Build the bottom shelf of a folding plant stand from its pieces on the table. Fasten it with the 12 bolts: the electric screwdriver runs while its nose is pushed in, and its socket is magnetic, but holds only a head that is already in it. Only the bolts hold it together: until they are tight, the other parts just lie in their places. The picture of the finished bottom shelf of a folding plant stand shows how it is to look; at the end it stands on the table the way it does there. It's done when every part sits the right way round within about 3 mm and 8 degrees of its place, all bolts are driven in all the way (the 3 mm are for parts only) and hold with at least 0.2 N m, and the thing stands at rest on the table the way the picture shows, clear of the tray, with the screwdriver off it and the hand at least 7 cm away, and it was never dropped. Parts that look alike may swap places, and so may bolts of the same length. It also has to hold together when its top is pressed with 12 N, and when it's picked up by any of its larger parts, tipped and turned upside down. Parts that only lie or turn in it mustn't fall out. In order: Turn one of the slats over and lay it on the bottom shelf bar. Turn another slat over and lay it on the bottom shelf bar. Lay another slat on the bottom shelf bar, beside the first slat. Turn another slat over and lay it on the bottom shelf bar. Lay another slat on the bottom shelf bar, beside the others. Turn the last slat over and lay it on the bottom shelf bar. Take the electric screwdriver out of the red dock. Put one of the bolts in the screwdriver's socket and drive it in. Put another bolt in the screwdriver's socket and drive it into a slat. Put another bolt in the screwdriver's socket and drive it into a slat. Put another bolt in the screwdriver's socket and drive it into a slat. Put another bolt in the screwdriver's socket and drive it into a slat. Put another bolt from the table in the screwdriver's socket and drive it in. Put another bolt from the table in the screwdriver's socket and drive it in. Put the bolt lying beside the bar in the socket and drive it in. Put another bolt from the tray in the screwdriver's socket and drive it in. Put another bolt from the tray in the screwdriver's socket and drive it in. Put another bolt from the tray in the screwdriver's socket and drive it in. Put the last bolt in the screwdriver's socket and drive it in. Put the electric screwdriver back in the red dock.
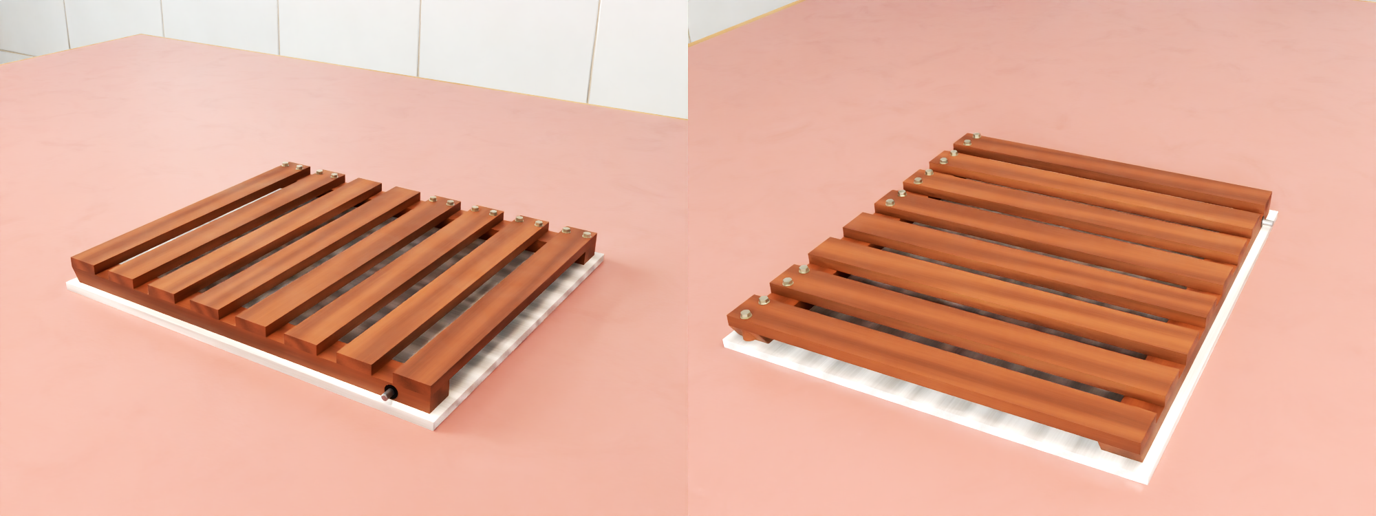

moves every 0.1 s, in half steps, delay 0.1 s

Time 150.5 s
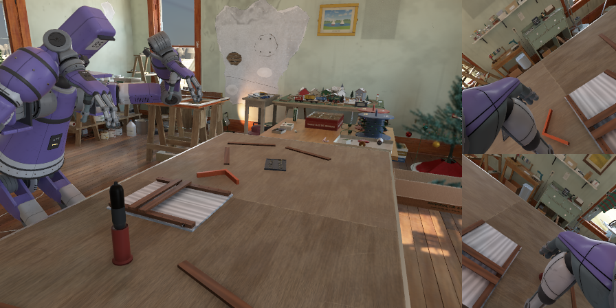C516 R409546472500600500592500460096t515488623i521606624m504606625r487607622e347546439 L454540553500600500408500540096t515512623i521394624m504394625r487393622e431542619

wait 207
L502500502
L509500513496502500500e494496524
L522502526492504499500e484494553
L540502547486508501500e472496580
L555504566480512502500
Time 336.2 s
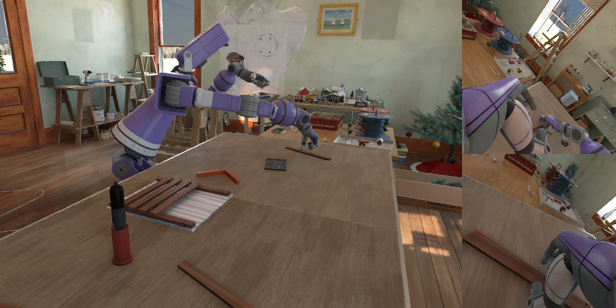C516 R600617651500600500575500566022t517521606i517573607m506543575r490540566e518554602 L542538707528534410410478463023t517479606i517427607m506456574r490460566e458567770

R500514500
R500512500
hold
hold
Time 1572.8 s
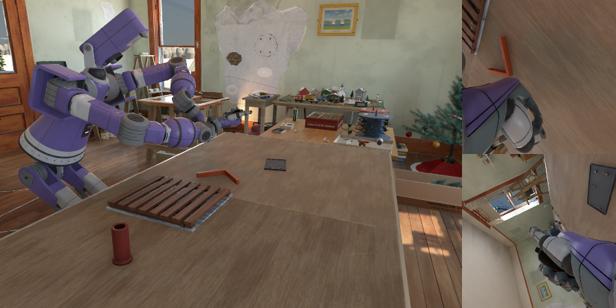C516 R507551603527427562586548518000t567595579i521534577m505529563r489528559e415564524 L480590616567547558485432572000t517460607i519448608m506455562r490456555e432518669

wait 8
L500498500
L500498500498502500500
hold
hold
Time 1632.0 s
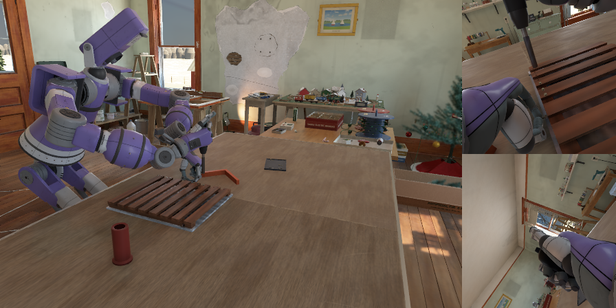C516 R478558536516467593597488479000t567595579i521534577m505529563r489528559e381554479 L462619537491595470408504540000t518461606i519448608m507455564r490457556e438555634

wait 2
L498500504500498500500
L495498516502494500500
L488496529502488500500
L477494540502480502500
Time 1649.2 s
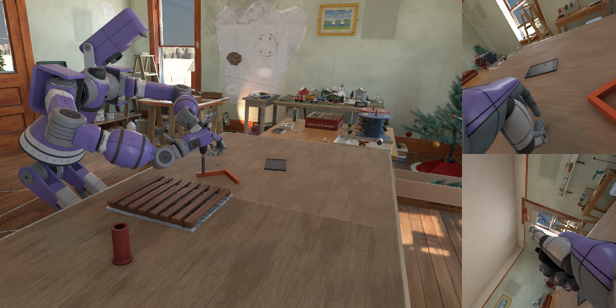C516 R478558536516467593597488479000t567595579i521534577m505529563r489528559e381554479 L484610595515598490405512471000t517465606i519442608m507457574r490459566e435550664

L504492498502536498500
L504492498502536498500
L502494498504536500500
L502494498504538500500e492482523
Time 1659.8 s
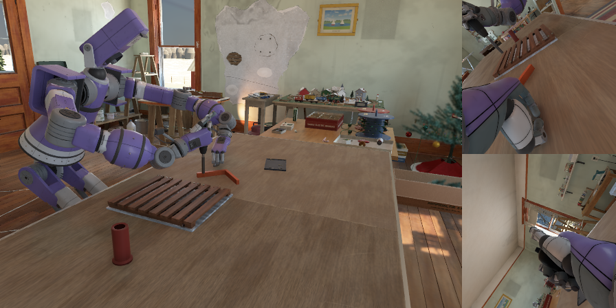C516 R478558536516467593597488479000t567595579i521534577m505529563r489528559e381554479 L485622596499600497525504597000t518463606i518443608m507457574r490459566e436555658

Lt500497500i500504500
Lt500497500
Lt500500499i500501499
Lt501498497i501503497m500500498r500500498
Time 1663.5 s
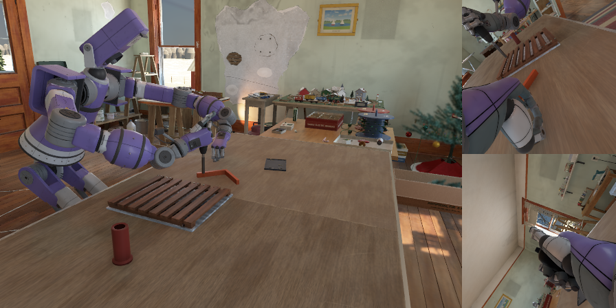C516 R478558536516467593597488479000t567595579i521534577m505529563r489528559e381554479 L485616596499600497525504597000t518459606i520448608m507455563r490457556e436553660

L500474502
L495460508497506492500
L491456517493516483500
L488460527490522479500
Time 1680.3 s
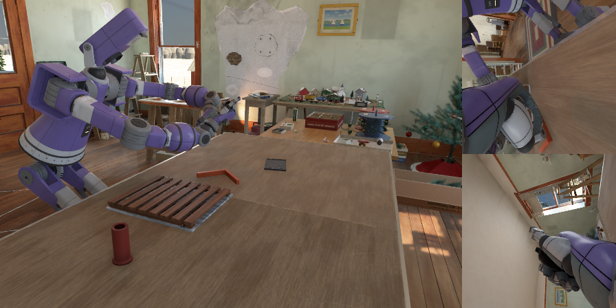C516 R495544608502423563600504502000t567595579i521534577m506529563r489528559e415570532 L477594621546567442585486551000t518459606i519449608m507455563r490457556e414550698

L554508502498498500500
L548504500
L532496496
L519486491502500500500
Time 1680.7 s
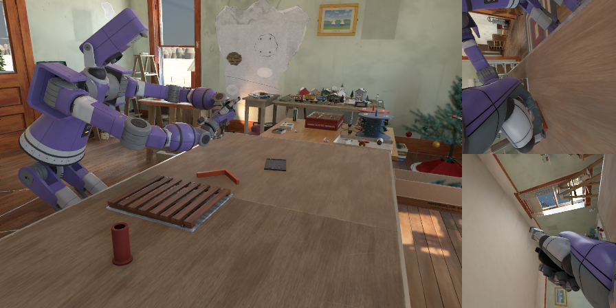C516 R495544608502423563600504502000t567595579i521534577m506529563r489528559e415570532 L486595621546566441584487552000t518459606i519449608m507455563r490457556e421552690

L509486491500504502500i503512492
L504490494498510506500
L502494498498512506500e518492479
Re504494500 L500494498498510506500
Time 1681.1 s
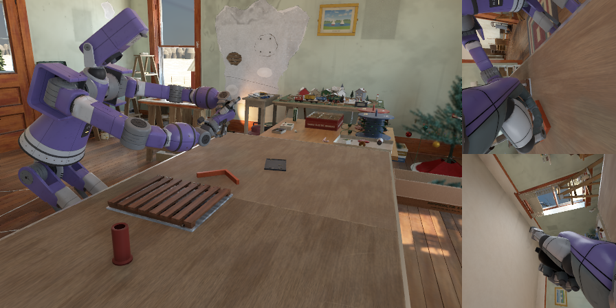C516 R495544608502423563600504502000t567595579i521534577m506529563r489528559e415570532 L489593620542567439587490548000t518459606i519449608m507455563r490457556e424552686

hold
L500496498500500500500
L500500498502498498500
L500498498502496498500
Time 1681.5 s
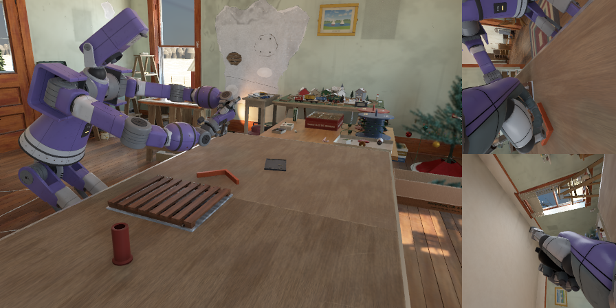C516 R495544608502423563600504502000t567595579i521534577m506529563r489528559e415569532 L489592619539567437589491545000t518459606i519449608m507455563r490457556e426550684

L500500500
hold
L500500500
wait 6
L500498498
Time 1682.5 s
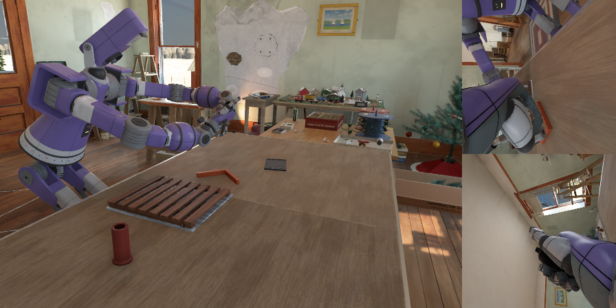C516 R495544608502423563600504502000t567595579i521534577m506529563r489528559e415569532 L489592619540568438588490547000t518459606i519449608m507455563r490457556e426550684

hold
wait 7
L500498500500498498500
L500498500500496498500
L498496502500496498500
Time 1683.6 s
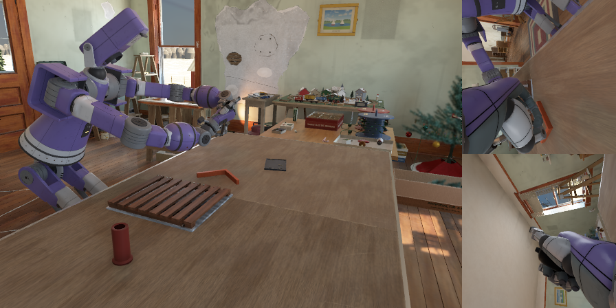C516 R495544608502423563600504502000t567595579i521534577m506529563r489528559e415569532 L489592619541567439587490547000t518459606i519449608m507455563r490457556e426550685

hold
L498500500500498498500
L498502496
L498502496
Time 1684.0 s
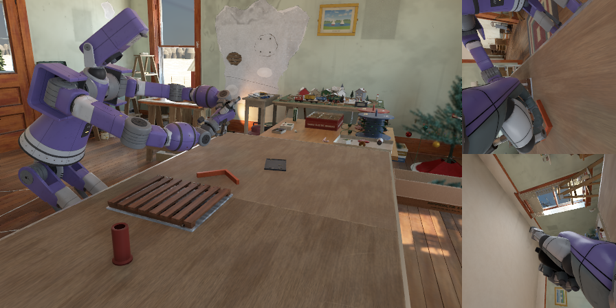C516 R495544608502423563600504502000t567595579i521534577m506529563r489528559e415569532 L489592619543567440586489549000t518459606i519449608m507455563r490457556e424550686

L500502494
L502502496500498500500
L504502498
L504500502
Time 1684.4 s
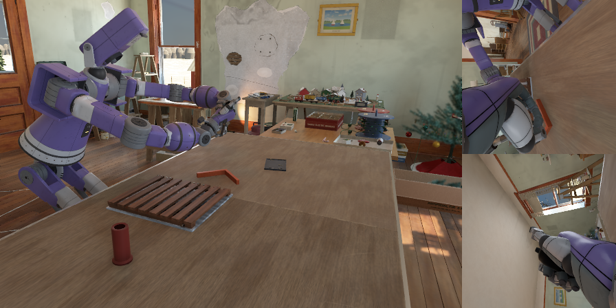C516 R495544608502423564600504502000t567595579i521534577m506529563r489527559e415569532 L489592618544567440586489550000t518459606i519449608m507455563r490457556e424550686

L504498504502500498500
L502496506
L498496506500498498500
L496496504
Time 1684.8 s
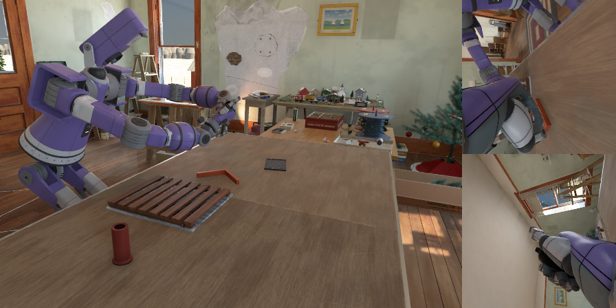C516 R495544608502423563600504502000t567595579i521534577m506529563r489528559e415569532 L490592619545567441586487550000t518459606i519449608m507455563r490457556e425550686

L496498500
L498498496500498500500
L498500496
L498500496
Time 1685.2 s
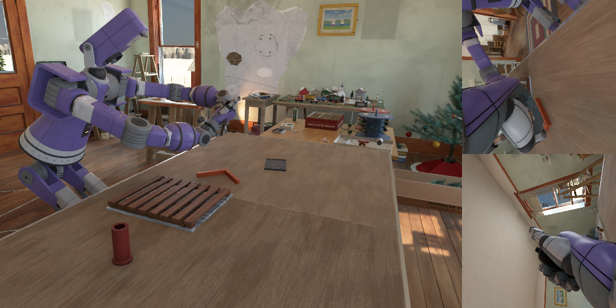C516 R495544608502423563600504502000t567595579i521534577m506529563r489527559e415569532 L489591619546567441585487551000t519459606i519449608m507455563r490457556e424550687

hold
L500500498500498498500
hold
hold
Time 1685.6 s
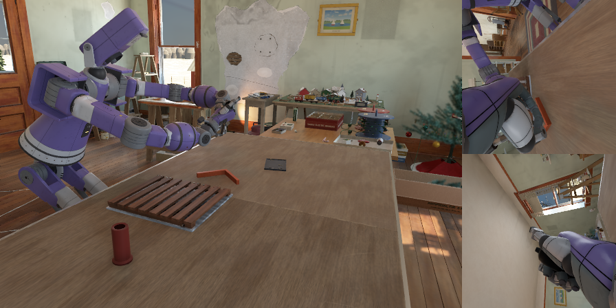C516 R495544608502423564600504502000t567595579i521534577m506529563r489528559e415569532 L489592619547566442584486552000t519459606i519449608m507455563r490457556e423550688

hold
Lt502483487
hold
hold
hold
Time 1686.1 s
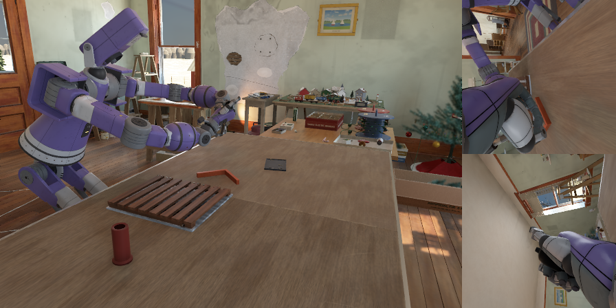C516 R495544608502423563600504502000t567595579i521534577m506529563r489528559e415569532 L489592619547566442584486552000t519459606i519449608m507455563r490457556e423550688

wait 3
L500498500502496498500
L500498500503488492500
L498498500505482488500
L498500500505478486500
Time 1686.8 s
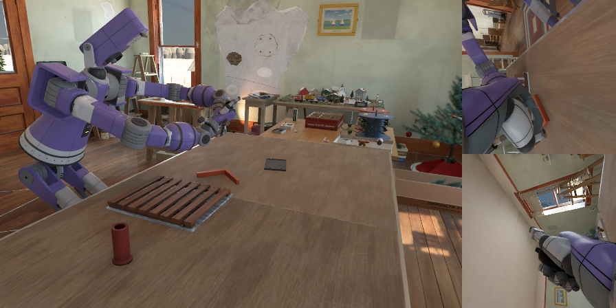C516 R495544608502423563600504502000t567595579i521534577m506529563r489528559e415569532 L489592619551566444582484555000t519459606i519449608m507455563r490457556e422550690

L498500500505476486500
L498500500503476486500
R500498500 L498500500503480488500
L498500500503484490500
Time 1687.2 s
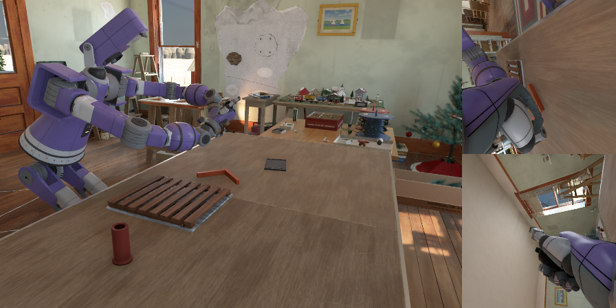C516 R495544608502423563600504502000t567595579i521534577m506529563r489528559e415569532 L490591619567561458567473569000t519459606i519448608m507455563r490457556e417549696

L498498498502490494500
hold
hold
L500502500500500500500
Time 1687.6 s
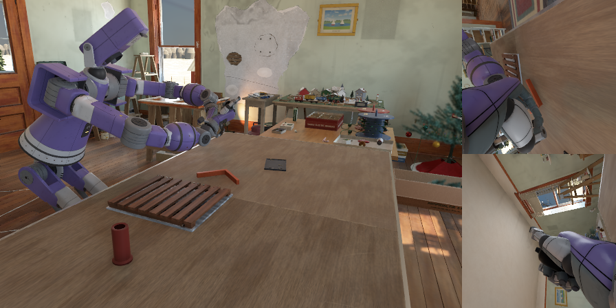C516 R495544608502423563600504502000t567595579i521534577m506529563r489528559e415569532 L490591619572559463562470572000t519459606i519449608m507455563r490457556e415548698

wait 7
Lt501484487
hold
hold
hold
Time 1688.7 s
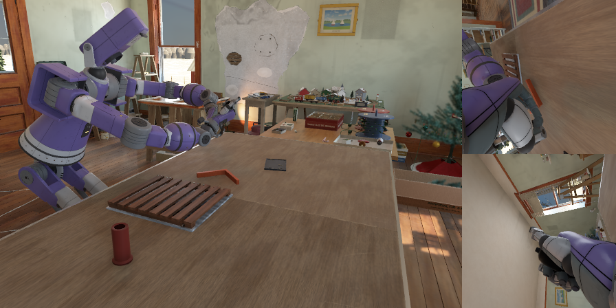C516 R495544608502422563600504502000t567595579i521534577m506529563r489528559e415569532 L490591619572559463562470572000t518459606i519448608m507455563r490457556e415548698

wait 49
Lt500486489i502510494
Lt500488491i502508496
L502500500t500494496i501504498
Lt501500500i500501500
L500500500t501501500i500499500
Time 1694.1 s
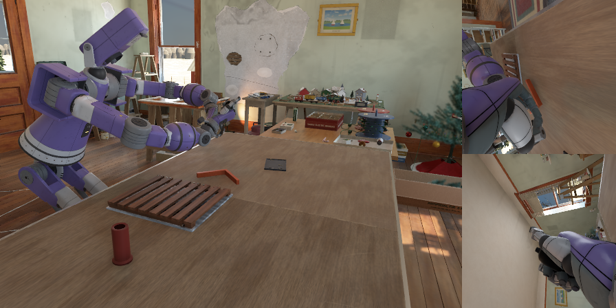C516 R495544608502423563600504502000t567595579i521534577m506529563r489528559e415569532 L490591619572559463562470572000t517459606i519448608m507455563r490457556e415548698

Lt501502500i500498500
Lt501503500i500497500
Lt500504500i499496500
Lt500504500i499494500m500501505r500502504
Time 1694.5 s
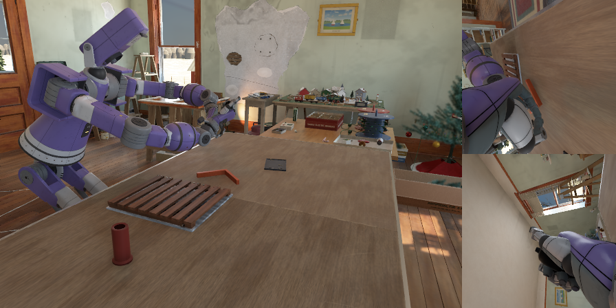C516 R495544608502423563600504502000t567595579i521534577m506529563r489528559e415569532 L490591619572559463562470572000t518461607i519446608m507455563r490457556e415548698

Lt499503500m500502507r500503506
Lm500502508r500502508
Lm499500506
R502492496 L498498502m499499504r500500504
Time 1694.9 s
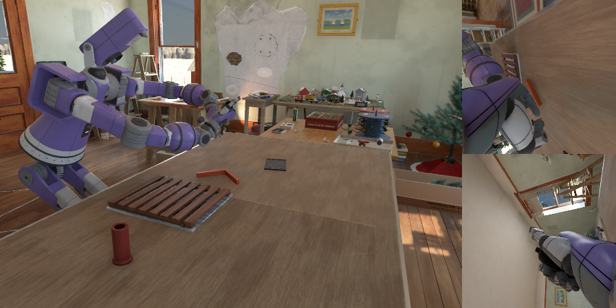C516 R495544608502423563600504502000t567595579i521534577m506529563r489528559e415569532 L490591619572559463562470572001t518465607i518441608m507457569r490460561e415548698

R503482490 L494496502m500500502
R504470476 L488490505m500499502r500500502
R505462462496502500500 L481484509
R498474442490504497500 L481476511e485482515
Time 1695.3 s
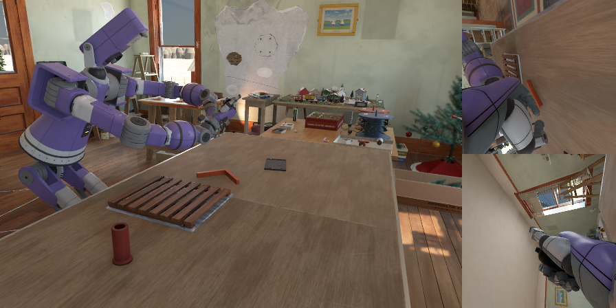C516 R496541605502423563600504502000t567595579i521534577m506529563r489528559e415568530 L488590620572559463562470572002t517466607i518440608m506457573r490460565e414548699

R488500421484508495500 L488470505
R483520408480510496500 L498462500
R481526406478510496500 L511454493
R481522408478510494500e464482419 L517454489
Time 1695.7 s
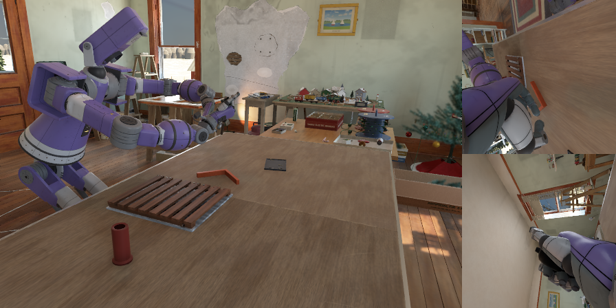C516 R494540590505429571600503496000t567595579i521534577m506529563r489528559e410565514 L486584621572559463562469572002t517466607i518440608m506456574r490460566e412544701

R481522406478510494500 L517458491e517486487
R481522406478508494500 L512468495
R477522408478508494500 L506478496
R477526406478510494500 L502492498
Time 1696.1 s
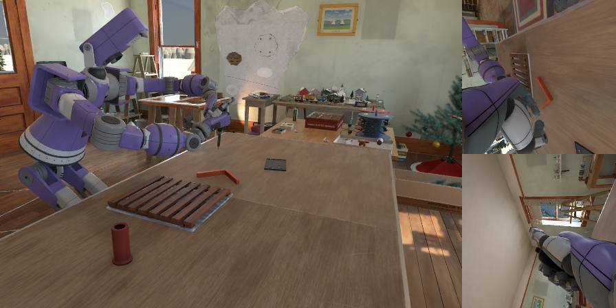C516 R491546570508441581599498489000t567595579i521534577m506529563r489528559e402561498 L489575619572559463562469572002t517466607i518440608m506456574r490460566e415542699

R479524406478510494500
R479522406478510494500e458474453
R479524406478510496500
R481524414480508496500
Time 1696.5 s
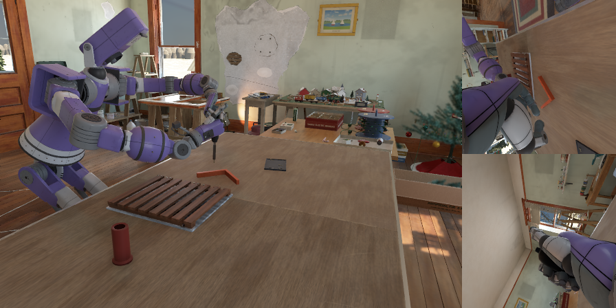C516 R487551553512452587598493483000t567595579i521534577m506529563r489528559e392557487 L489574619572559463562470572002t517466607i518440608m506456574r490460566e415542698

R483524429484506497500
R489530455488504497500
R494538475
R497536492496502498500
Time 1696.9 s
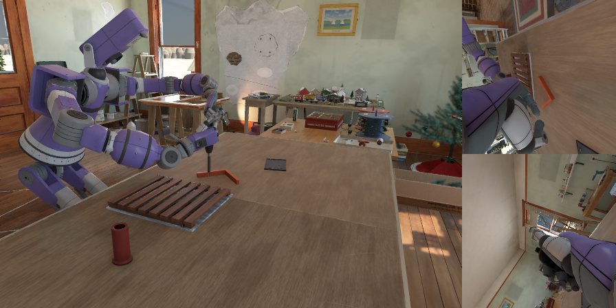C516 R483558535516465592597488478000t567595579i521534577m506529563r489528559e385555481 L489574619572559463562470572002t517466607i518440608m506456574r490460566e415542698

R498530498
R498520500
hold
hold
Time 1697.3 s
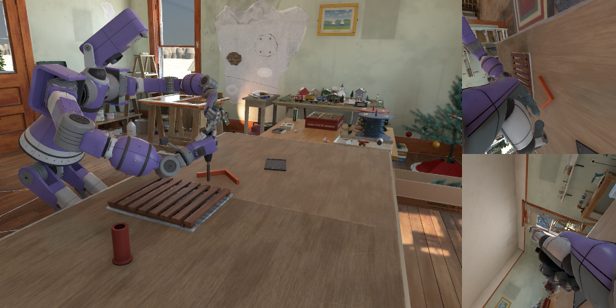C516 R482565534517466592596486477000t567595579i521534577m506529563r489528559e385558482 L489574619572559463562470572002t517466607i518440608m506456574r490460566e415542698

hold
hold
hold
hold
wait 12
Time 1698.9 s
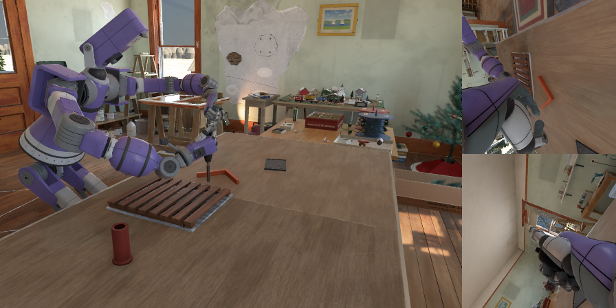C516 R482565534517466592596486477000t567595579i521534577m506529563r489528559e385558482 L489574619572559463562470572002t517466607i518440608m506456574r490460566e415542698

hold
hold
hold
hold
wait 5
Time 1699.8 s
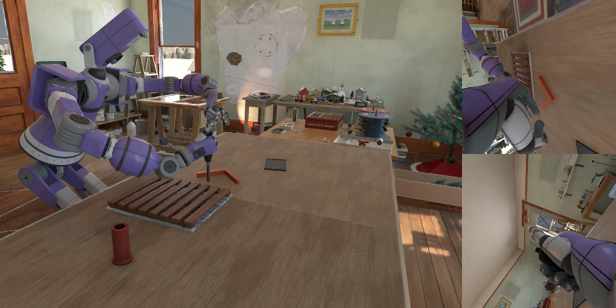C516 R482565534517466592596486477000t567595579i521534577m506529563r489528559e385558482 L489574619572559463562470572002t517466607i518440608m506456574r490460566e415542698

hold
hold
hold
hold
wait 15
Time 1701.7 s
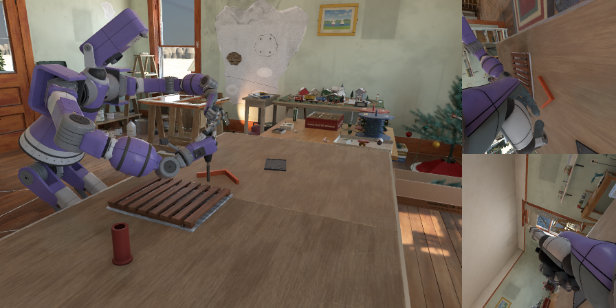C516 R482565534517466592596486477000t567595579i521534577m506529563r489528559e385558482 L489574619572559463562470572002t517466607i518440608m506456574r490460566e415542698

hold
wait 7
R500500500500502502500
R502502500498504502500
R500502500498504500500
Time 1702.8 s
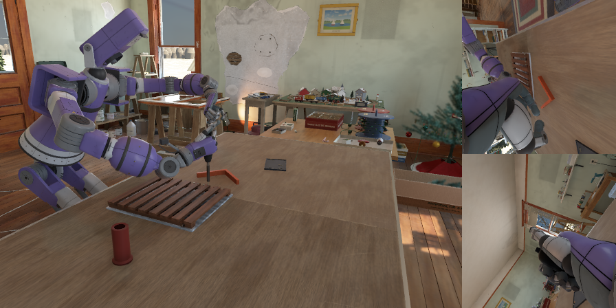C516 R482565534518466592596487477000t567595579i521534577m506529563r489528559e385558482 L489574619572559463562470572002t517466607i518440608m506456574r490460566e415542698

R500502502
R500502502500498500500
hold
R500500500500496500500
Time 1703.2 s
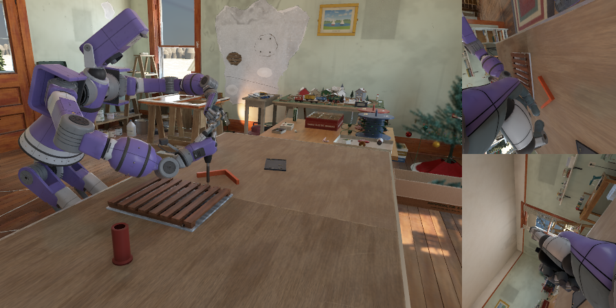C516 R482566534519466592596487476000t567595579i521534577m506529563r489528559e385559482 L489574619572559463562470572002t517466607i518440608m506456574r490460566e415542698

R498500500
R498500502498498500500
R500500502
hold
